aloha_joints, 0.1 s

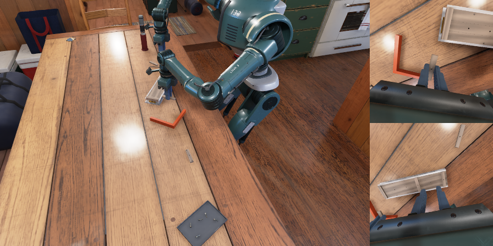R joints 107 58 -118 121 -89 74 91, 384 -243 161, 0 0 -100, -51 -86 0, 25. L joints 60 22 -76 99 -116 97 35, 415 47 84, 0 1 -100, -61 -80 0, 13. Torso joints 394. Base. Camera 584 992 822, -18 -70 -69, -97 26 0
[1.055, 0.380, -1.319, 1.735, -2.031, 1.691, 0.611, 0.12, 1.859, 1.013, -2.052, 2.104, -1.561, 1.298, 1.589, 0.23, 0.394, 0.000, 0.000, 0.000]

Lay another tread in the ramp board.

[1.083, 0.219, -1.327, 1.568, -2.050, 1.681, 0.650, 0.09, 1.859, 1.014, -2.052, 2.104, -1.560, 1.298, 1.589, 0.23, 0.394, 0.000, 0.000, 0.000]
